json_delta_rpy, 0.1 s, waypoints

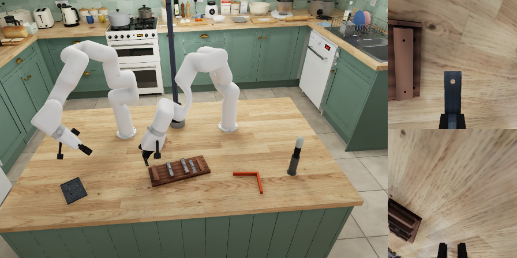R 391 -461 154, 0 61 -79, -74 -53 -41, 9. L 449 -151 152, 1 -45 -89, 32 -85 43, 7. Camera 1444 44 1028, -80 4 -60, 7 100 -3

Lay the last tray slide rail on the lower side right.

{"right": {"position": {"x": 84.8, "y": -39.5, "z": -31.1}, "rotation": {"roll": -28.0, "pitch": 1.4, "yaw": -8.4}}, "left": {"position": {"x": 9.9, "y": 22.7, "z": -48.7}, "rotation": {"roll": 23.3, "pitch": 0.3, "yaw": -4.8}, "grip": 0.00}}
